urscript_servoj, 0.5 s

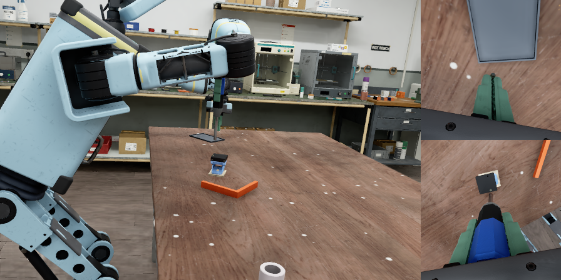R joints 132 15 -81 94 -77 101 -68, 471 -20 267, 0 0 -100, -51 -86 0, 33. L joints 109 38 -77 46 -92 91 104, 642 397 67, -7 -13 -99, 99 12 -9, 2. Torso joints 366. Base. Camera 6 -1199 422, 35 91 -23, 94 -34 7
servoj([2.3073, 0.2653, -1.4192, 1.6343, -1.3511, 1.7604, -1.1917]) # right
rq_move(180) # right
servoj([1.9004, 0.6579, -1.3499, 0.7953, -1.6143, 1.5885, 1.8153]) # left
rq_move(251) # left
set_torso([0.366])
set_base([0.000, 0.000, 0.0000])

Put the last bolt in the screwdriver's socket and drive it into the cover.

servoj([2.3111, 0.2250, -1.4215, 1.5613, -1.3597, 1.7658, -1.2245]) # right
rq_move(253) # right
servoj([1.8809, 0.6079, -1.2713, 0.7750, -1.4617, 1.7112, 1.1571]) # left
rq_move(255) # left
